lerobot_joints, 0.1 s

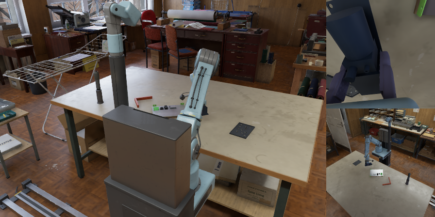R joints -5 43 23 91 -37 59 58, 591 184 843, 0 -1 -100, 62 79 -1, 41. Torso joints 432. Base. Camera -696 -410 1543, 75 49 -44, 54 -84 -2
{"j1.pos": -4.8, "j2.pos": 43.1, "j3.pos": 22.9, "j4.pos": 90.8, "j5.pos": -36.8, "j6.pos": 59.1, "j7.pos": 58.0, "grip.pos": 57, "t1.pos": 431.5, "forward.pos": 0.0, "left.pos": 0.0, "turn_left.pos": 0.0}

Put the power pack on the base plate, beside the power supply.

{"j1.pos": -10.5, "j2.pos": 45.0, "j3.pos": 21.4, "j4.pos": 85.4, "j5.pos": -36.4, "j6.pos": 62.6, "j7.pos": 62.7, "grip.pos": 44, "t1.pos": 432.0, "forward.pos": 0.0, "left.pos": 0.0, "turn_left.pos": 0.0}
